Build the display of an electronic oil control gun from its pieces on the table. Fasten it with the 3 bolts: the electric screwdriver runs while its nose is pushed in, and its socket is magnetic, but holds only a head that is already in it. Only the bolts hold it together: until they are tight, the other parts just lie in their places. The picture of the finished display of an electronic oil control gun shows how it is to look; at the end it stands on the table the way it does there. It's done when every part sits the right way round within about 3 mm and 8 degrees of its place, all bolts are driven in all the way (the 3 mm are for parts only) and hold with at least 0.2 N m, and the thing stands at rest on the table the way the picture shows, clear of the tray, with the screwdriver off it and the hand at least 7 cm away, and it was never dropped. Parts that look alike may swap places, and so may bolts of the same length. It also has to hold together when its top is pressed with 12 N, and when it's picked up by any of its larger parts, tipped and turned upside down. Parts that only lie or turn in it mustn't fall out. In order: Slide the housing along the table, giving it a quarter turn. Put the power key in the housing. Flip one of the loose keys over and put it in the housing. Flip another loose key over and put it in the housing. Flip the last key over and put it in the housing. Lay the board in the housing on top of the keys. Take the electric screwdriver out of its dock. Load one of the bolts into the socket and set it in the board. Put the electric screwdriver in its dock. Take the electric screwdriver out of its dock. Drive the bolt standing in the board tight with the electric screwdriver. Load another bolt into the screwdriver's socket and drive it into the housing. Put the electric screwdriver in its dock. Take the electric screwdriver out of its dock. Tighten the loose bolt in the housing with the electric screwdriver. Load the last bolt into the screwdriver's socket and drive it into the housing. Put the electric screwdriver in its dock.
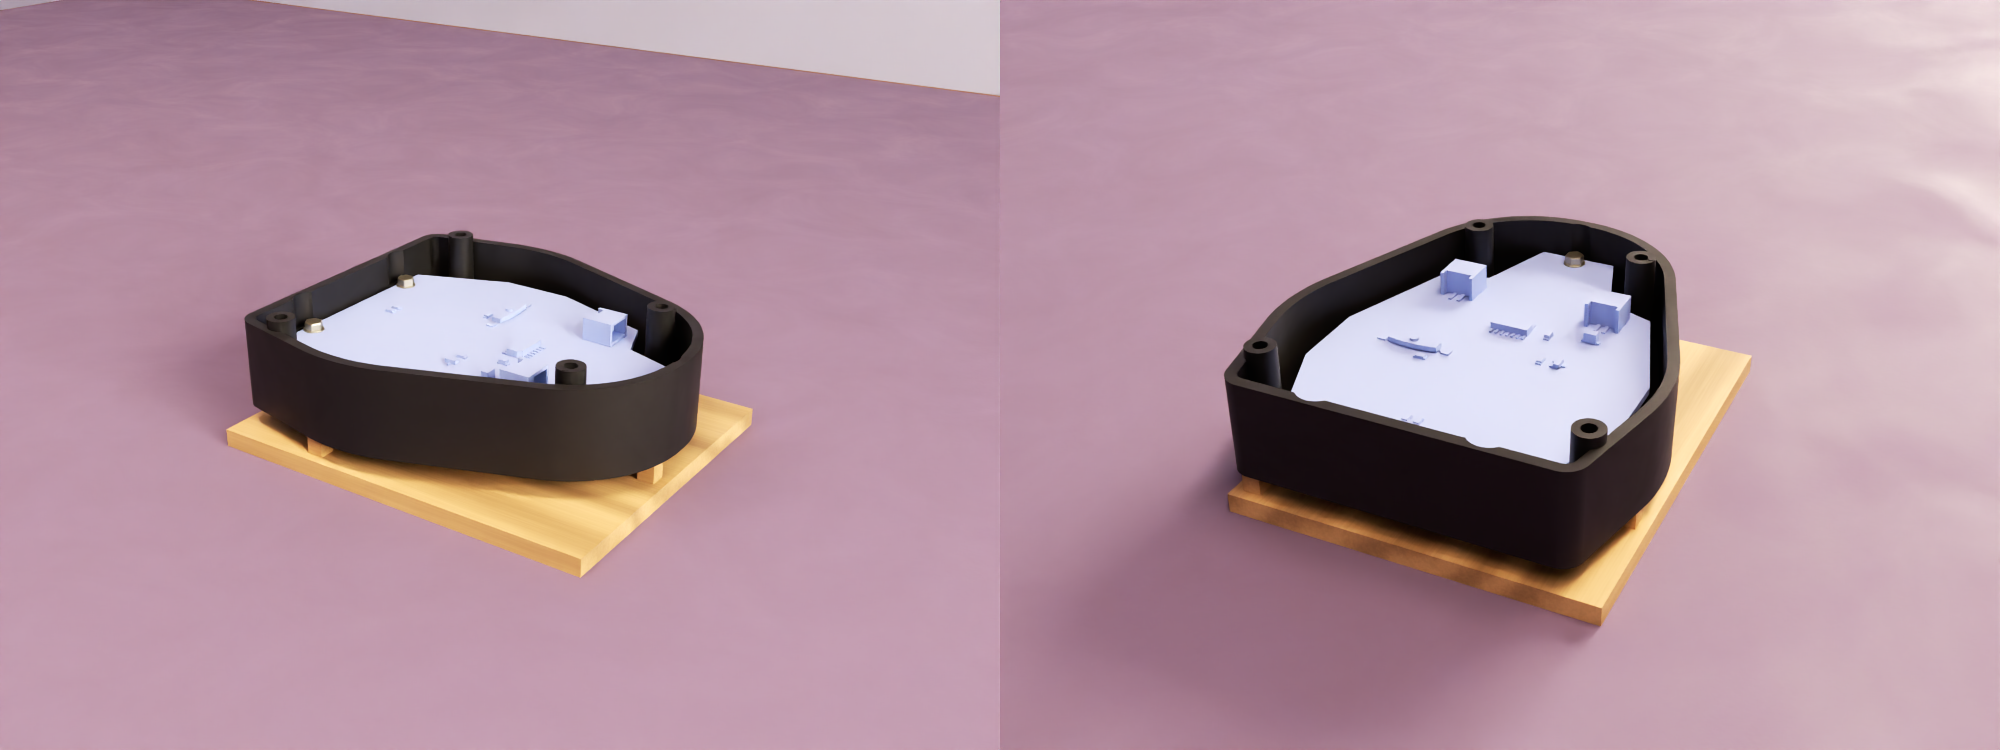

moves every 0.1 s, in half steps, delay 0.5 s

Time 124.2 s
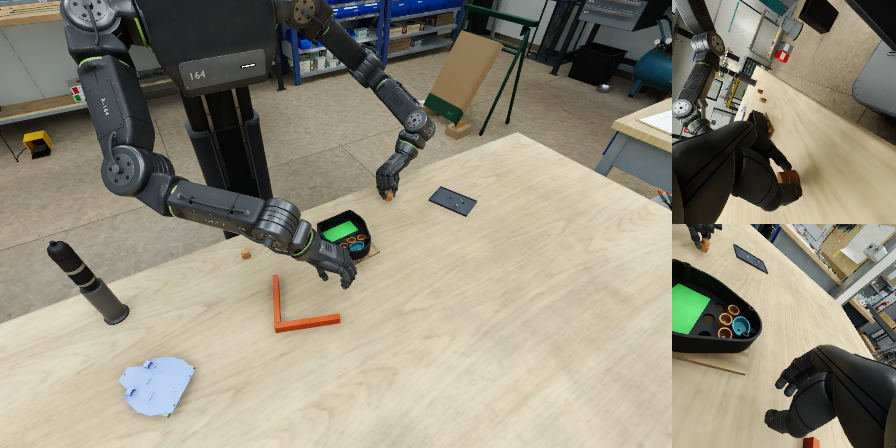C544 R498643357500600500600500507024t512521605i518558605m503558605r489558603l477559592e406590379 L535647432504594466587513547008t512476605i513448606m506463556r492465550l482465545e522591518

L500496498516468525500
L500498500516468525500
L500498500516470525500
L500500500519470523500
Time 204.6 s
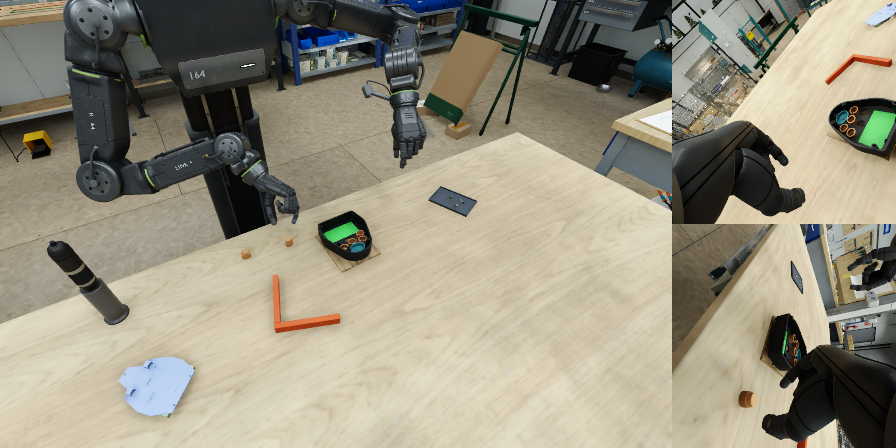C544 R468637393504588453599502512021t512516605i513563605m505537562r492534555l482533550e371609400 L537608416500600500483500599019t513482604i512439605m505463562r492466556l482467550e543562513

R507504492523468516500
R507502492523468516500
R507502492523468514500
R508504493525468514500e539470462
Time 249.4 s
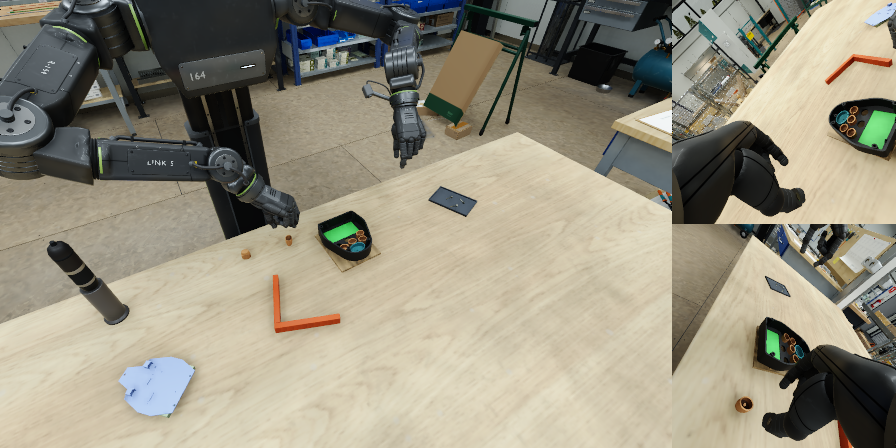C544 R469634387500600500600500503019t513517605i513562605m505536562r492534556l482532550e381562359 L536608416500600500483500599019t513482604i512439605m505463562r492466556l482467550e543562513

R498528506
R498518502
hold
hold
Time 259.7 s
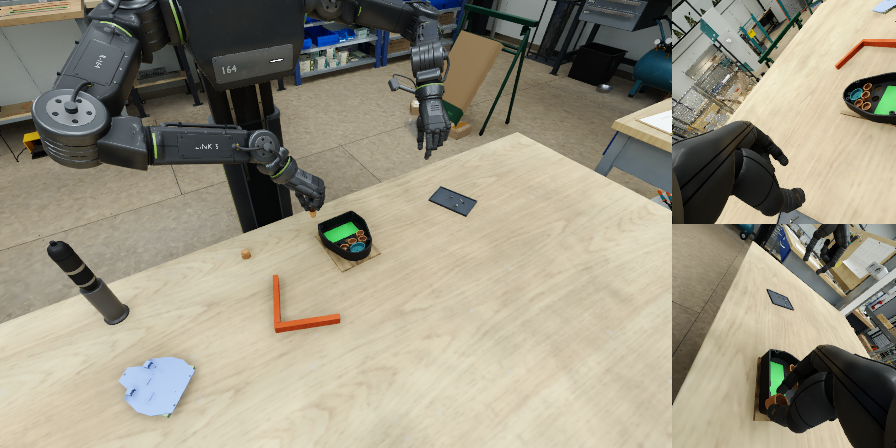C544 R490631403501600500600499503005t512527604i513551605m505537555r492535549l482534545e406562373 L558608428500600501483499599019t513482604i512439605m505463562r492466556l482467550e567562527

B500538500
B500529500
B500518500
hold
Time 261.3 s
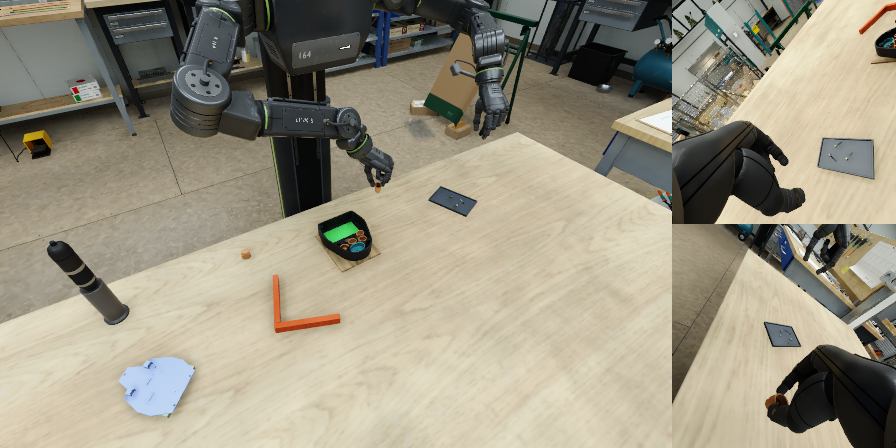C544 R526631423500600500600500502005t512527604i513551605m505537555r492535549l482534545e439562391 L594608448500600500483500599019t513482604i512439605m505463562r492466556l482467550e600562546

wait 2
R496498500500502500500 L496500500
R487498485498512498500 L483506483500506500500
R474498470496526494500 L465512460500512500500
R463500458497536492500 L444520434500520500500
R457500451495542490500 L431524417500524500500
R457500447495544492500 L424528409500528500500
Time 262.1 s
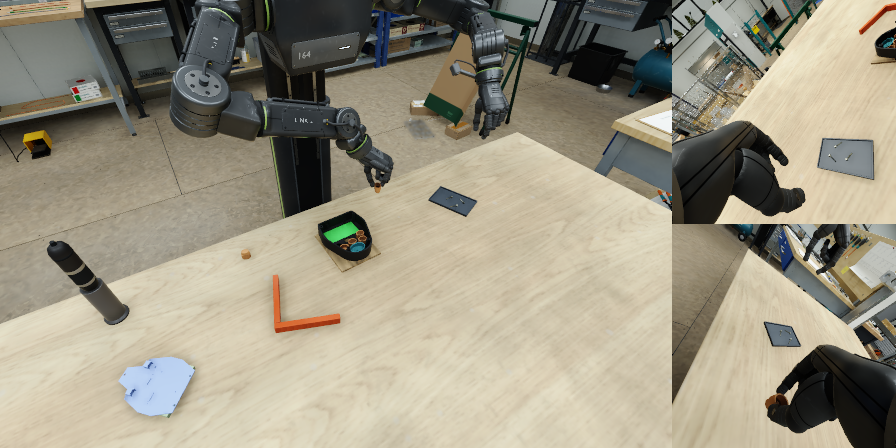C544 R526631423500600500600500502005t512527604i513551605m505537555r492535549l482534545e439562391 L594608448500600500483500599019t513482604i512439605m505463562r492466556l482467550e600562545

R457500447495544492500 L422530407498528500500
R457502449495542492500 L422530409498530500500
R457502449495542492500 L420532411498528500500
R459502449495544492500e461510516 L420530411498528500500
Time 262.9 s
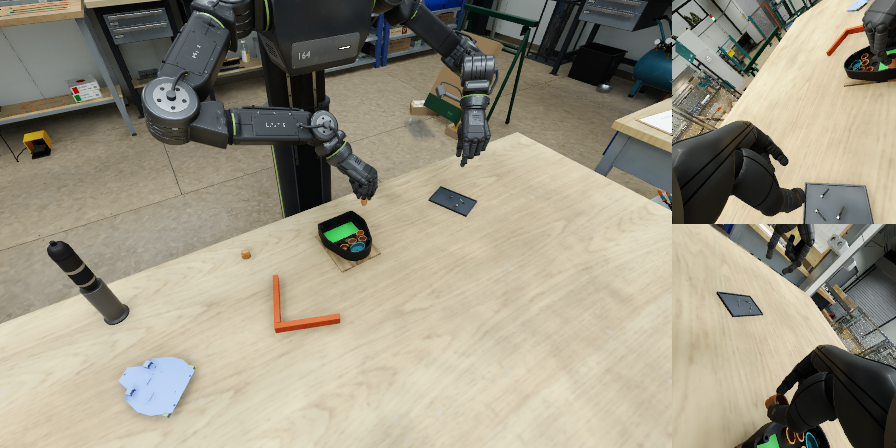C544 R515631408508599493592490461005t512527604i513551605m505537555r492535549l482534545e420569397 L574617424500600501509499600019t513482604i512439605m505463562r492466556l482467550e593588515

R461500451495542492500 L426530409498528502500
R463508454496540494500 L426530409498528502500
R467516456498538496500e496506506 L427534413498526500500
R478526469502526500500 L440550430498522500500
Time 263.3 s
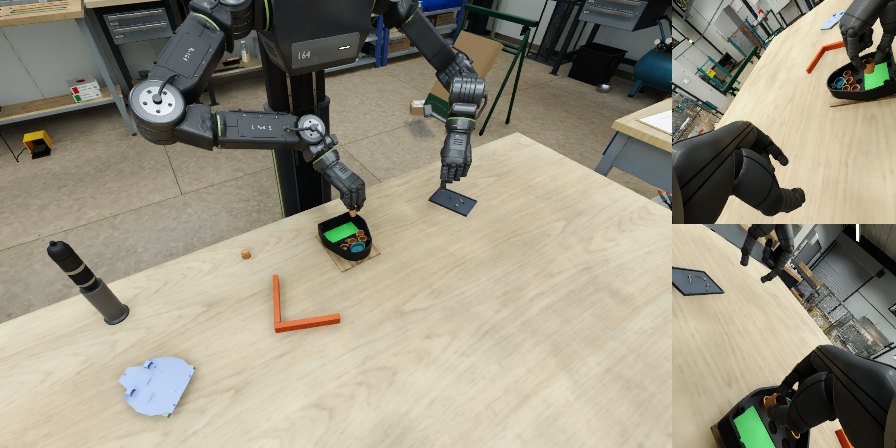C544 R508632398511599488577484438005t512527604i513551605m505537555r492535549l482534545e414571400 L560622407500600501527499596019t513482604i512439605m505463562r492466556l482467550e585593497

R489534483506514504500 L457566449498514500500
R498526496506504504500 L478570475496508500500
L493560492
R502502504 L500538502
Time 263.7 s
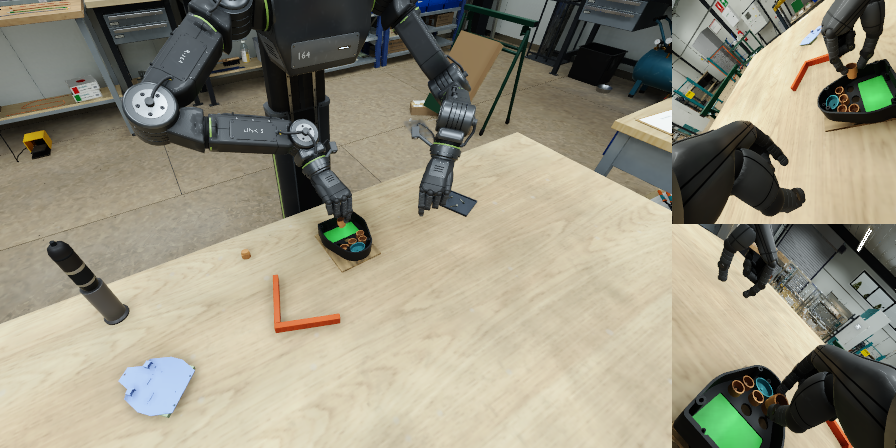C544 R501633389512598483558479421005t512527604i513551605m505537555r492535549l482534545e410572402 L547628390499600501544499590019t513482604i512439605m505463562r492466556l482467550e575593480

L502518504
hold
hold
hold
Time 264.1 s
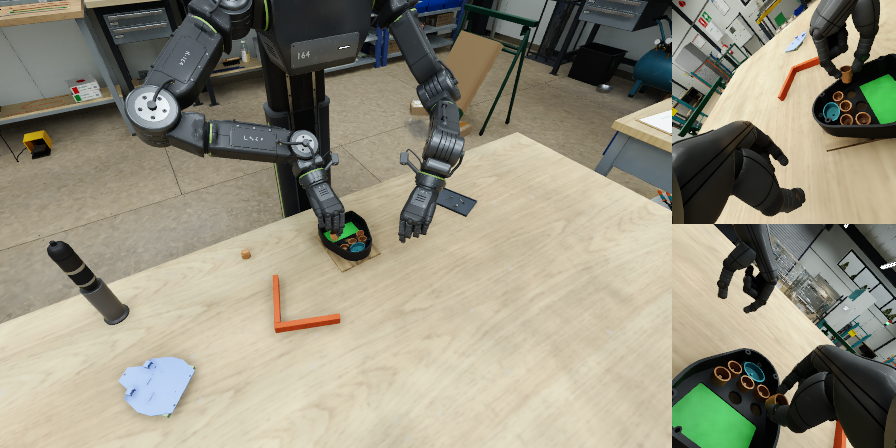C544 R499638385509598485550482415005t512527604i513551605m505537555r492535549l482534545e412573402 L539639381500600501552499585019t513482604i512439605m505463562r492466556l482467550e567593473

Ri501494498
hold
Re495512508
Re489530521
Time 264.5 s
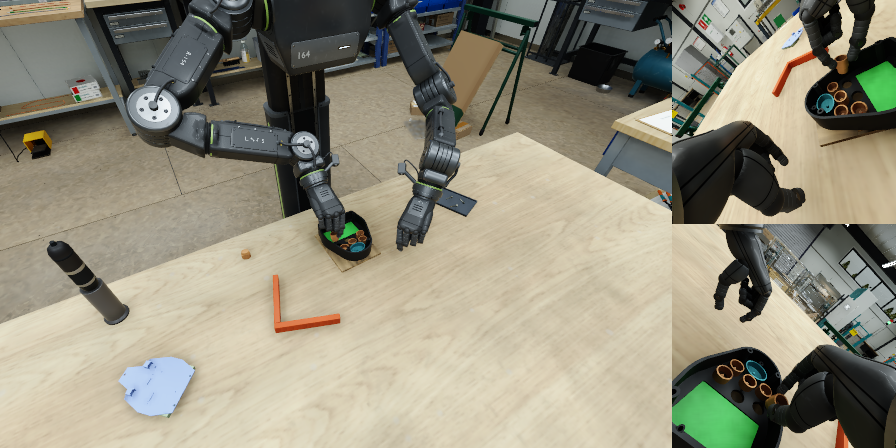C544 R499638386509598485551483416005t512527604i513551605m505537555r492535549l482534545e412574402 L539643381500600500552500585019t513482604i512439605m505463562r492466556l482467550e566594473

Ri501495499e484546533
Re483554541
Re485556545
Re489556549
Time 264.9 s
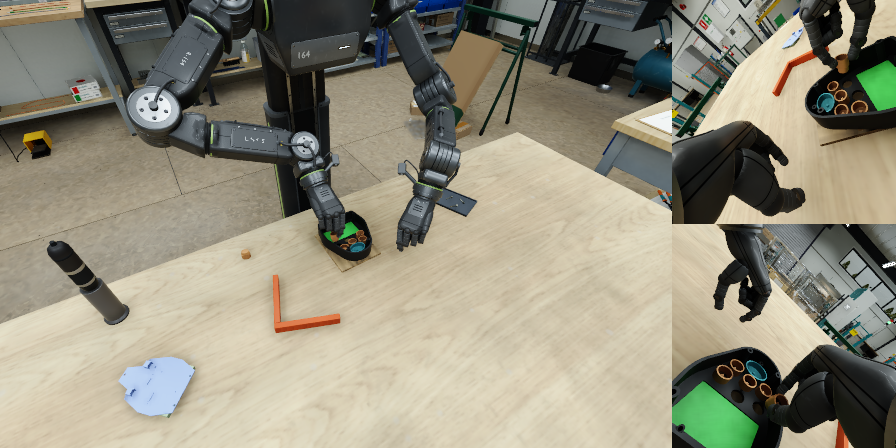C544 R499638386509598485551483416005t512527604i513551605m505537555r492535549l482534545e412574402 L539643381500600500552500585019t513482604i512439605m505463562r492466556l482467550e566594473

Re493552550
hold
hold
hold
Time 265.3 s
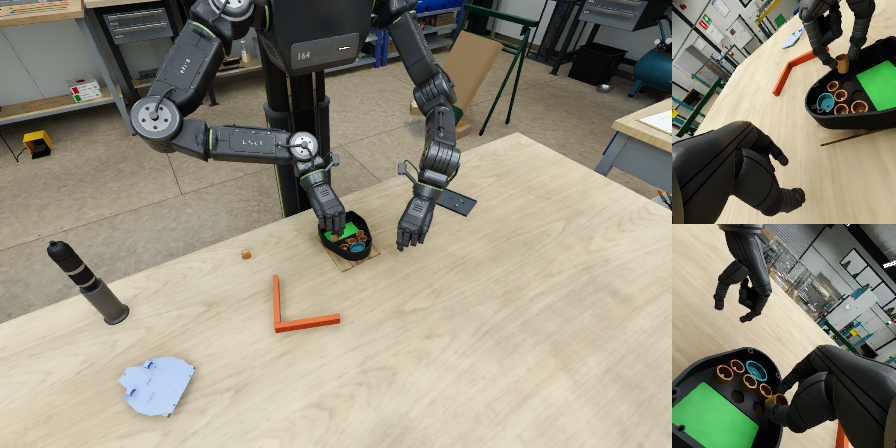C544 R499638386509599485551483416005t512527604i514551605m505537555r492535549l482534545e409583409 L539643381500600500552500585019t513482604i512439605m505463562r492466556l482467550e566594473

hold
hold
hold
hold
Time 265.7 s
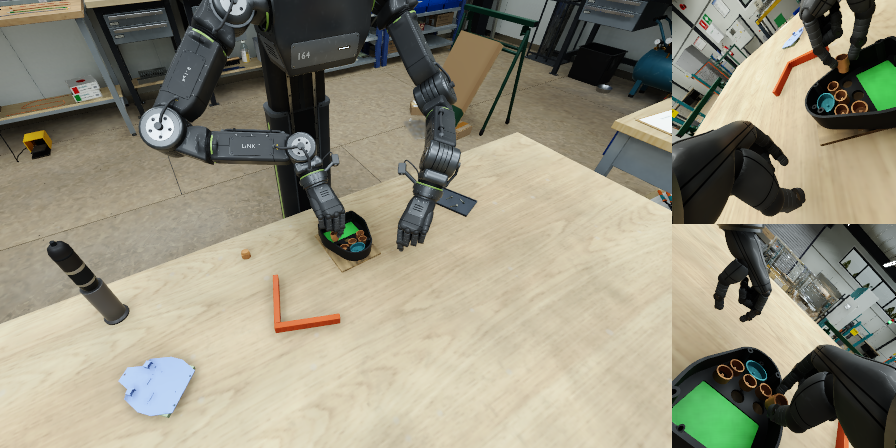C544 R499638386509599485551483415005t512527604i514551605m505537555r492535549l482534545e407589415 L539643381500600500552500586019t513482604i512439605m505463562r492466556l482467550e566594473

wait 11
Rt501505498
hold
hold
Rt501505499
hold
hold
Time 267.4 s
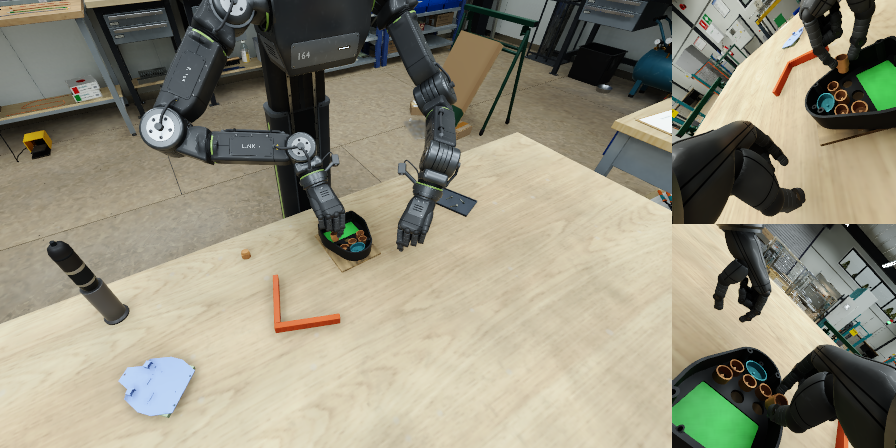C544 R499638386509598485551483415005t512527604i514551605m505537555r492535549l482534545e407589415 L539643381500600500552500586019t513482604i512439605m505463562r492466556l482467550e566594473

hold
hold
hold
hold
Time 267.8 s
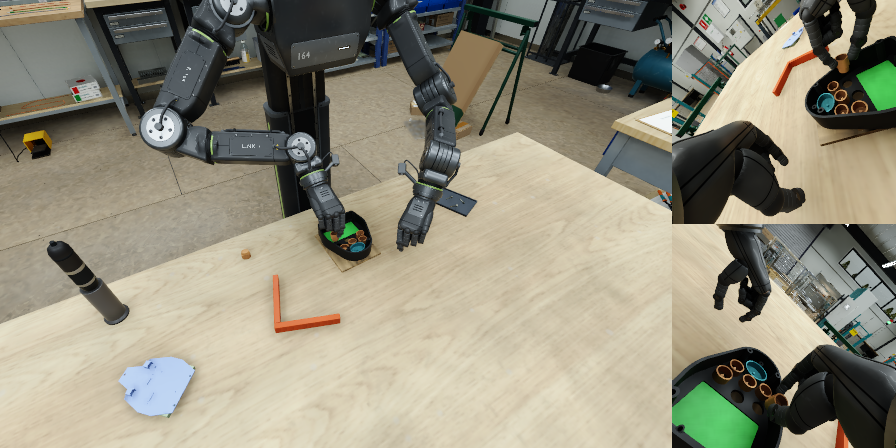C544 R499638386509598485551483415005t513527604i514551605m505537555r492535549l482534545e407589415 L539643381500600500552500586019t513482604i512439605m505463562r492466556l482467550e566594473

hold
hold
hold
hold
Rt501505499
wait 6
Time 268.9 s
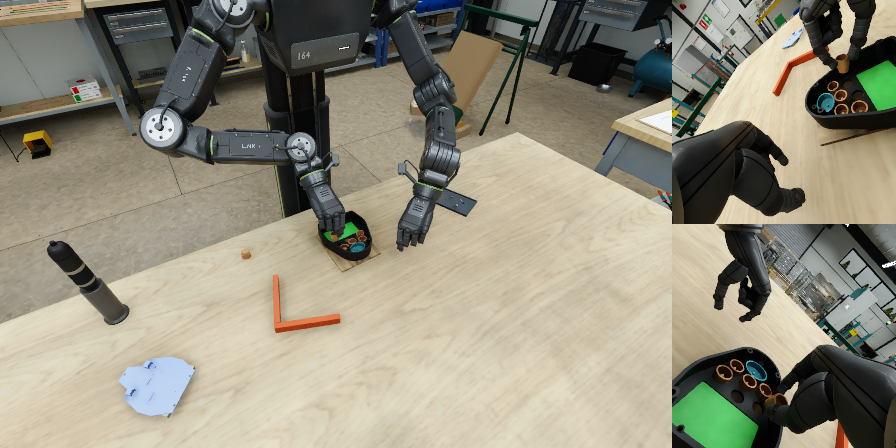C544 R499638386509598485551483415005t513527604i514551605m505537555r492535549l482534545e407589415 L539643381500600500552500586019t513482604i512439605m505463562r492466556l482467550e566594473

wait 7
R500500502
R502508500506504494500
R504516498513508489500
R504520496515508487500
R504520496513508489500
R502516498508504493500
R502514500
R500508502
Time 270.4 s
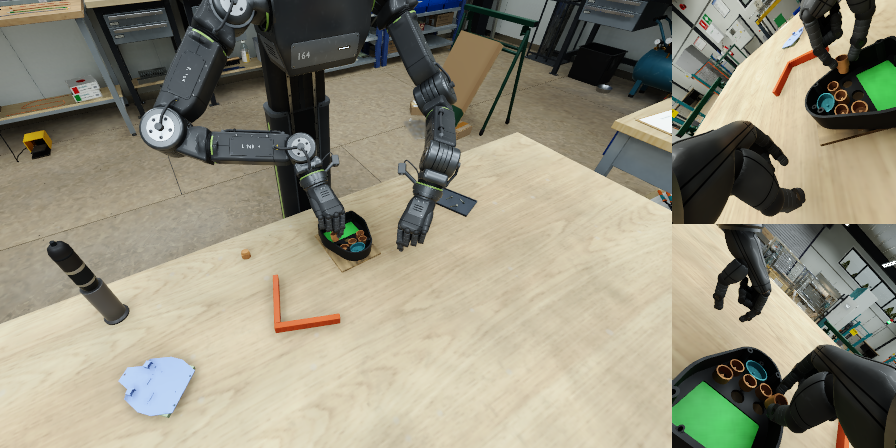C544 R499639386510599487549484414005t513527604i514551605m505537555r492535549l482534545e407590416 L539643381500600500552500586019t513482604i512439605m505463562r492466556l482467550e566594473

R498504502
R496502502498500502500
R496500502496500506500
R500500504493500512500
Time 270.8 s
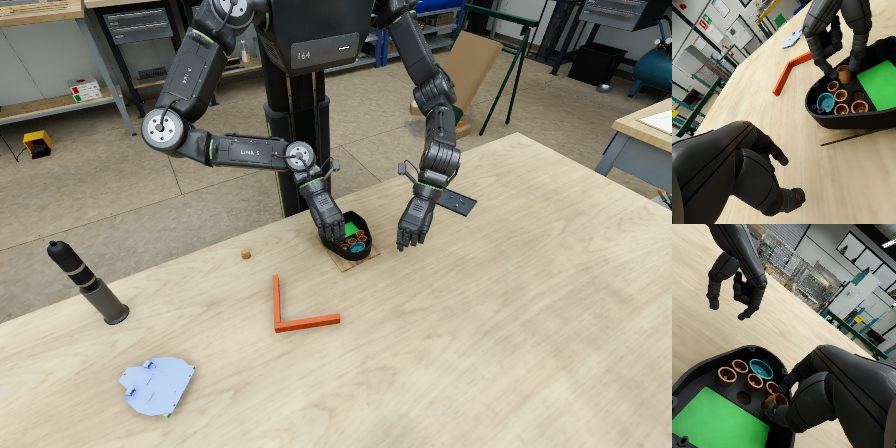C544 R500642385516599494545487412005t513527604i514551605m505537555r492535549l482534545e407590417 L539643381500600500552500586019t513482604i512439605m505463562r492466556l482467550e566594473

R506500506489500517500t500505499
R508502507487500521500
R510502507486500523500
hold
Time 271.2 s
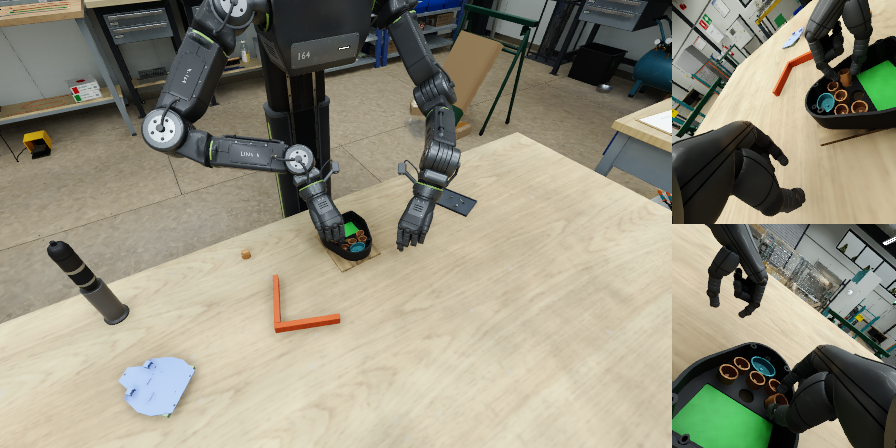C544 R500644385516599494545487412005t513527604i514551605m505537555r492535549l482534545e407591417 L539643381500600500552500586019t513482604i512439605m505463562r492466556l482467550e566594473

R504500504495500508500
hold
hold
hold
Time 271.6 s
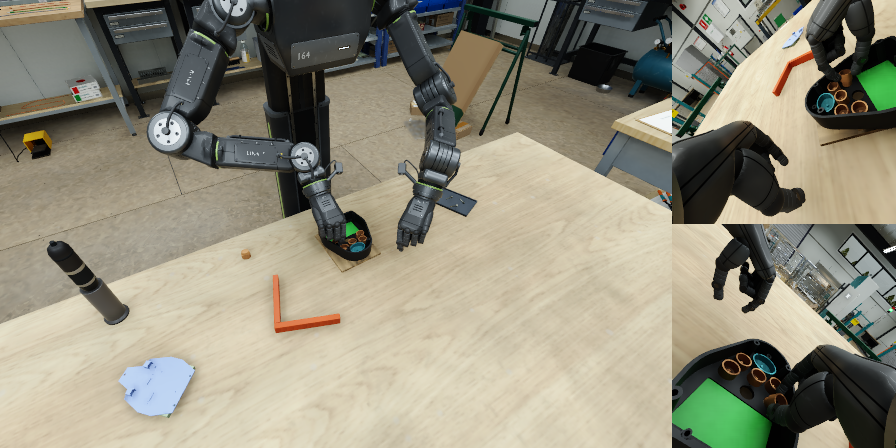C544 R500644385506599487546486412005t513527604i514551605m505537555r492535549l482534545e412593417 L539643381500600500552500586019t513482604i512439605m505463562r492466556l482467550e566594473

hold
hold
Rt500503499i500497499
Rt500501500i500499500
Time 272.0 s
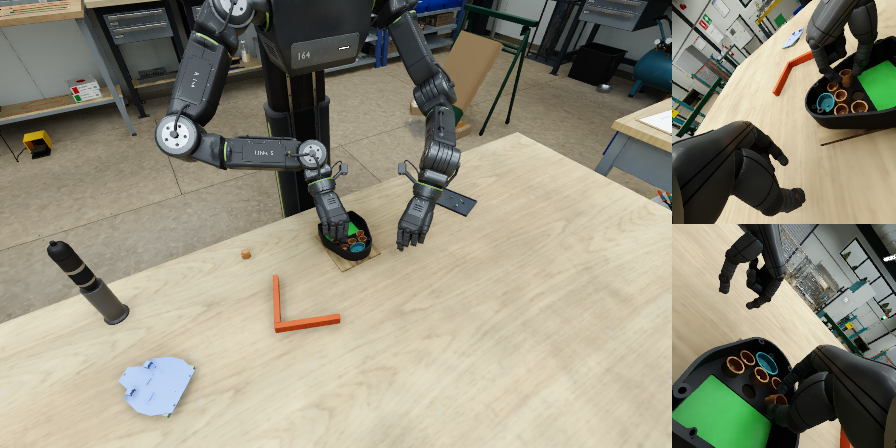C544 R500644386500599484547486413005t513526604i514550605m505537555r492535549l482534545e413594416 L539643381500600500552500586019t513482604i512439605m505463562r492466556l482467550e566594473

Rt500499500i500501500
Rt500499500i500502500
Rt500498500i500503500
Rt500498500i500503500
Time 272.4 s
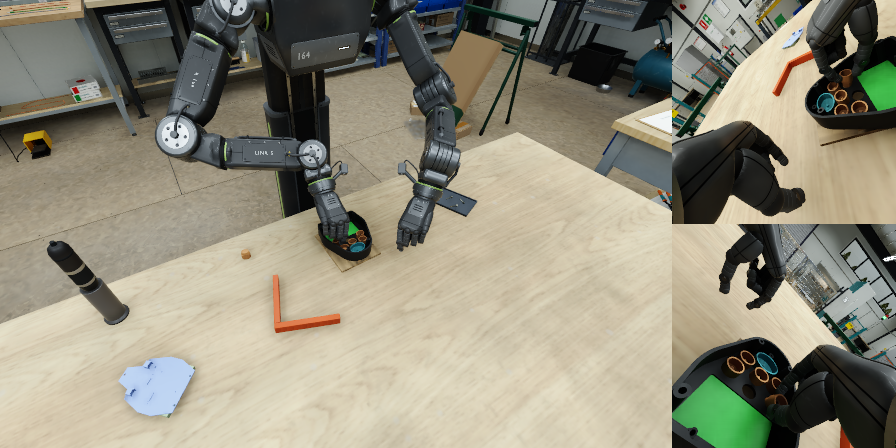C544 R500644386500599484547486413005t513526605i514550605m505537555r492535549l482534545e413594416 L539643381500600500552500586019t513482604i512439605m505463562r492466556l482467550e566594473

Ri499504501
hold
R500500500498500500500i499505501
R502500498492502495500
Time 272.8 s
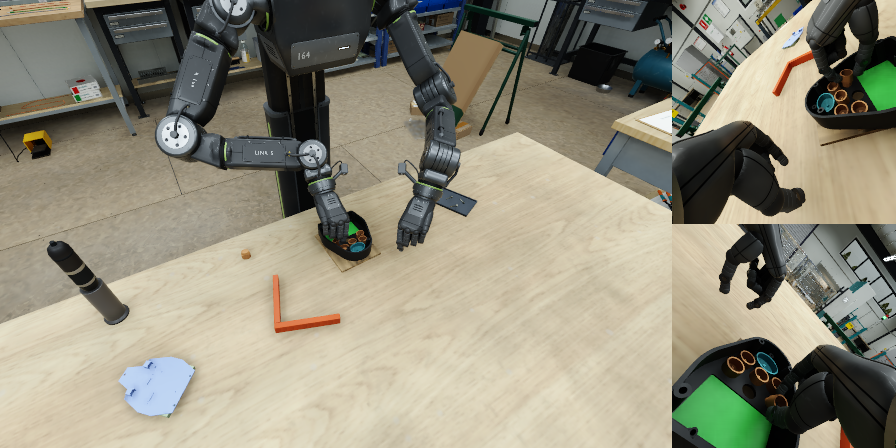C544 R500644386500599484547486413008t513524605i514551605m505537555r492535549l482534545e413594416 L539643381500600500552500586019t513482604i512439605m505463562r492466556l482467550e566594473

R502502498486502493500i500506501
R502502498483500491500
R502500500485500491500i499507501
R502492500i499503501m500500501r500500501
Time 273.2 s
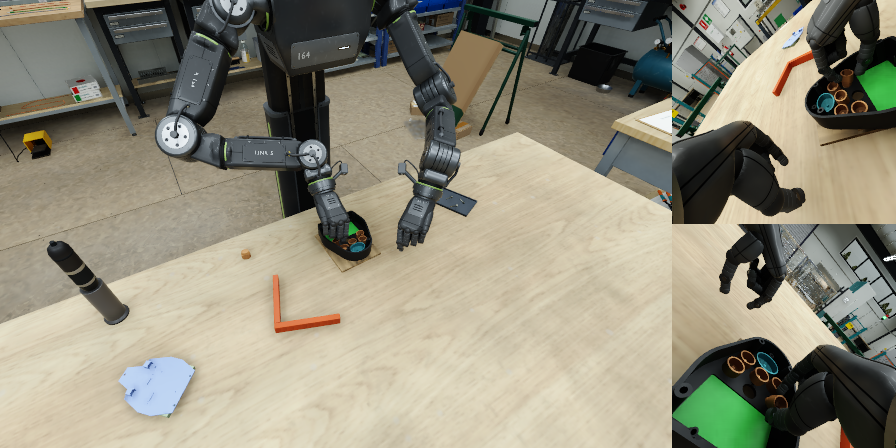C544 R500644386500599484547486413009t512523605i513551605m505537555r492535549l482534545e413594416 L539643381500600500552500586019t513482604i512439605m505463562r492466556l482467550e566594473

R500480504498498496500i499499500m500500502r500499502l500499502
R500468504504494496500r500499504
R500458502506492494500m500500502r500499504l501499502
R500452500508490495500m500500502r500500503l500500501
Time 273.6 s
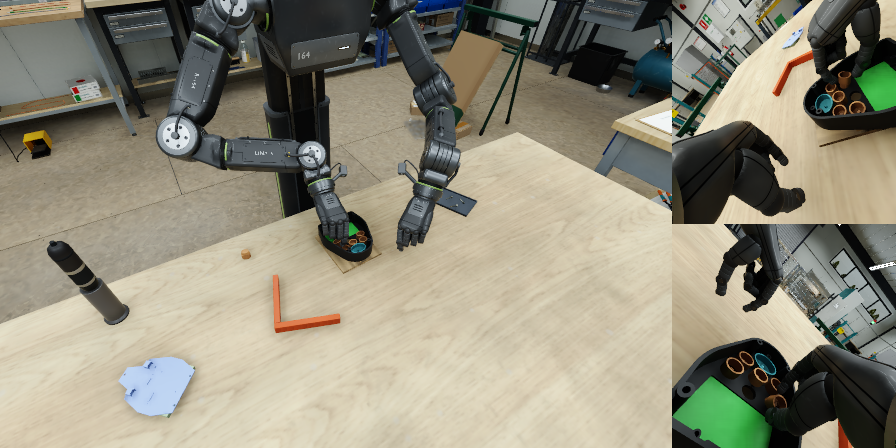C544 R501644385505597476546476414012t512523605i513557606m505537555r492535549l482534545e412595418 L539643381500600500552500586019t513482604i512439605m505463562r492466556l482467550e566594473

R500456500508492495500t500501500l500500501
R498472500506494496500m500500502r500500501l500500502
Rm500500502
R500496502r500500501
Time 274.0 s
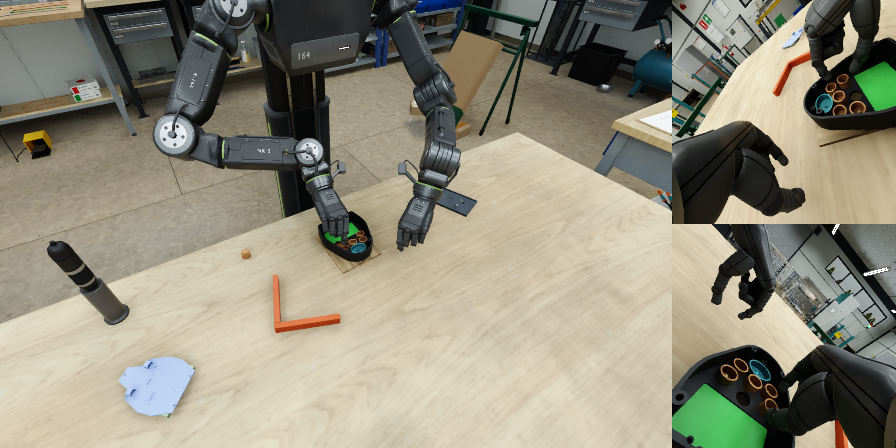C544 R501640385508597476547475415012t512522605i512556606m505537557r492534553l482533547e410593418 L539643381500600500552500586019t513482604i512439605m505463562r492466556l482467550e566594473

Rm500500502l500500501
hold
hold
Rm500500501
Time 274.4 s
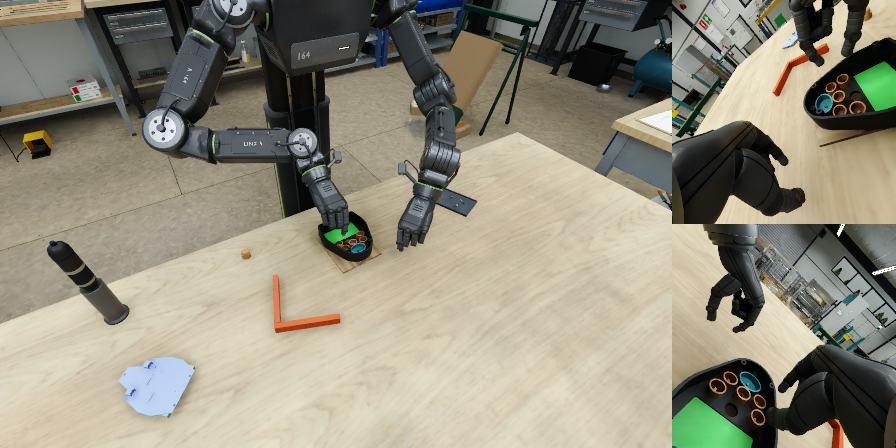C544 R501634385512597481550477416011t513523605i512556606m505537560r492534555l482532549e408590416 L539643381500600500552500586019t513482604i512439605m505463562r492466556l482467550e566594473

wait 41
R500488502
R500470502
R500444502
R500420502e500472476
R500406502
R500400502
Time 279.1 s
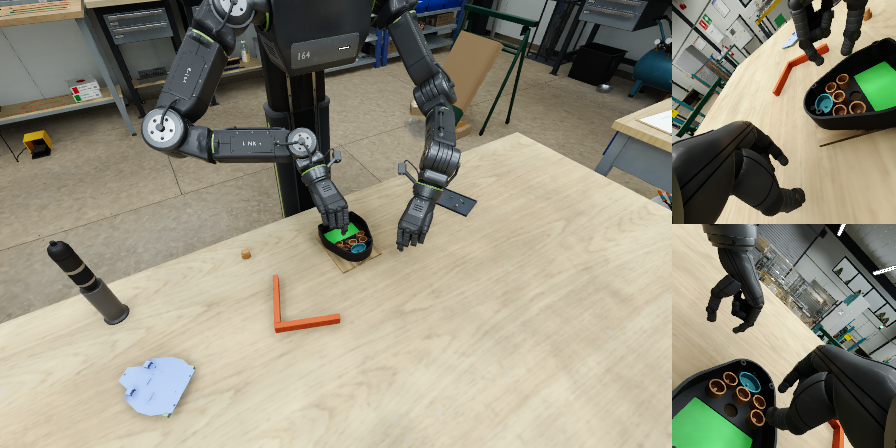C544 R501634385512597481550478416011t513523605i512556606m506537562r492534556l482532550e408590416 L539643381500600500552500586019t513482604i512439605m505463562r492466556l482467550e566594473

R502410502
R502424502e510462467
R502450502e506458468
hold
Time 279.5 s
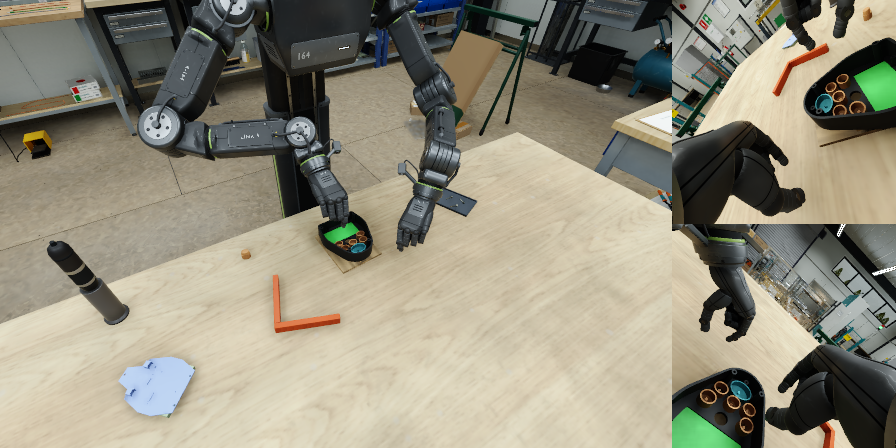C544 R501624385512597481550477416011t513523605i512556606m506537562r492534556l482532550e407586412 L539643381500600500552500586019t513482604i512439605m505463562r492466556l482467550e566594473

hold
R500498502
hold
R500498502
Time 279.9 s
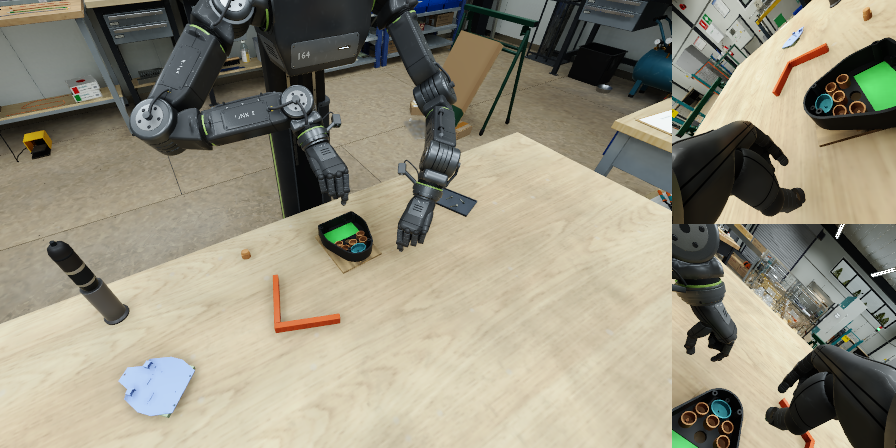C544 R501608385512597481550477416011t513523605i512556606m506537562r492534556l482532550e408579407 L539643381500600500552500586019t513482604i512439605m505463562r492466556l482467550e566594473

hold
R500500502500500502500
R494508500501498508500
R482524497505492518500
R468544492510484533500
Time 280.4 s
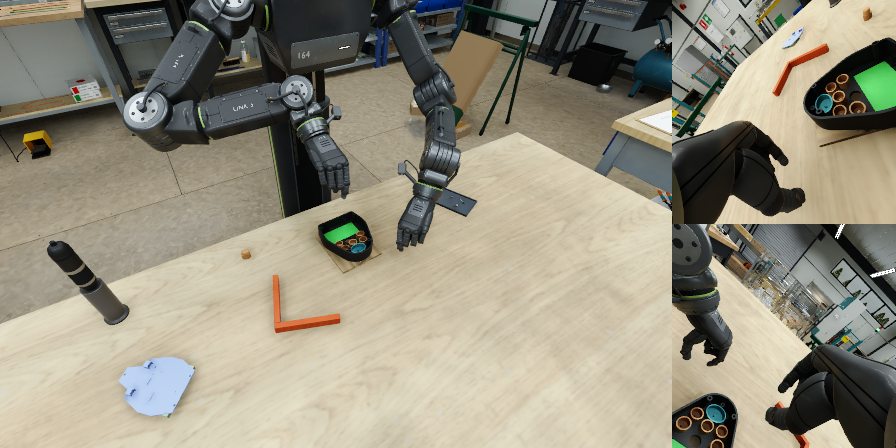C544 R501607384512597481550478416011t513523605i512556606m506537562r492534556l482532550e408578406 L539643381500600500552500586019t513482604i512439605m505463562r492466556l482467550e566594473

R451562489517476547500e490490499
R433574488524470558500
R418578491532460562500e486488499
R406578494542452561500
R396570497551444555500
